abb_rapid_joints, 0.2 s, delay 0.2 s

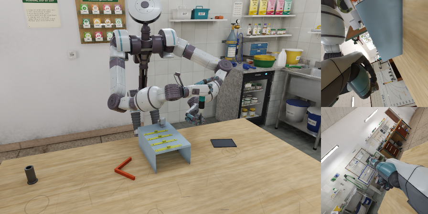R joints 56 12 -38 88 100 -52 31, 674 217 391, -54 84 -6, 84 54 -1, 0, tips 84 118 98, 32 47 78, 7 48 82. L joints 69 53 -94 110 -59 -43 44, 723 144 179, 98 16 -12, -18 97 -15, 0, tips 26 -51 133, 28 -65 135, 9 -55 81. Torso joints 530. Base. Camera 1755 -470 752, -88 30 -37, 33 94 -1
T_ROB_R: MoveAbsJ [56.0,11.8,-38.1,87.9,99.7,-51.6,31.5], vmax, fine, tool0;
T_ROB_R: g_MoveTo 0.0;
T_ROB_R: Set_thumb [83.7,117.7,98.4];
T_ROB_R: Set_index [32.5,47.2,78.2];
T_ROB_R: Set_middle [6.6,47.6,81.9];
T_ROB_L: MoveAbsJ [69.1,53.3,-94.0,110.3,-59.3,-42.6,44.3], vmax, fine, tool0;
T_ROB_L: g_MoveTo 0.0;
T_ROB_L: Set_thumb [26.2,-50.8,133.2];
T_ROB_L: Set_index [28.2,-65.1,134.6];
T_ROB_L: Set_middle [9.1,-55.3,80.8];
Set_torso [529.8];
Set_base [0.0,0.0,0.0];

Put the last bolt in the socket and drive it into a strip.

T_ROB_R: MoveAbsJ [56.2,11.9,-37.8,88.1,99.9,-51.7,32.1], vmax, fine, tool0;
T_ROB_R: Set_thumb [83.4,117.9,98.2];
T_ROB_R: Set_index [32.3,49.9,72.8];
T_ROB_R: Set_middle [6.8,51.3,74.1];
T_ROB_L: MoveAbsJ [69.2,53.4,-94.0,110.6,-58.9,-42.6,44.1], vmax, fine, tool0;
T_ROB_L: Set_thumb [24.9,-53.8,131.2];
T_ROB_L: Set_index [28.7,-63.0,133.0];
T_ROB_L: Set_middle [9.1,-55.6,81.6];
Set_base [0.1,0.0,0.0];
